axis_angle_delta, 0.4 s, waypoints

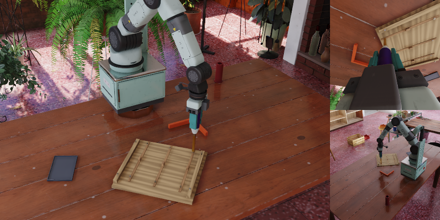R 455 63 164, 0 -1 -100, 56 -83 1, 35. Camera 1553 -698 1068, -73 42 -54, 48 88 2

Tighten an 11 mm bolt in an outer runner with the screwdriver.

position: 0.0 0.0 -0.7; rotation: -0.09 -0.40 -0.91 0.4; gripper: 2.5
